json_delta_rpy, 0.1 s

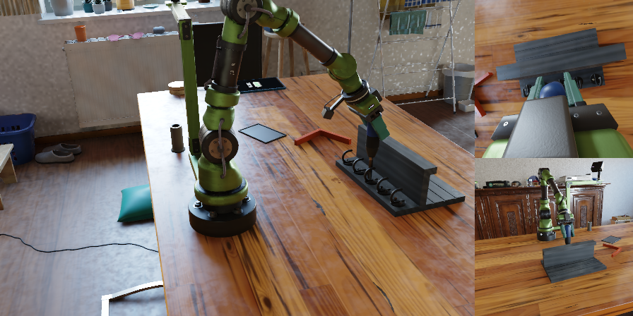R 438 54 922, 53 4 -85, 9 -100 1, 40. Camera -171 -1057 1447, 18 88 -44, 97 -22 -4

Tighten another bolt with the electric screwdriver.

{"arm": {"grip": 0.00}}
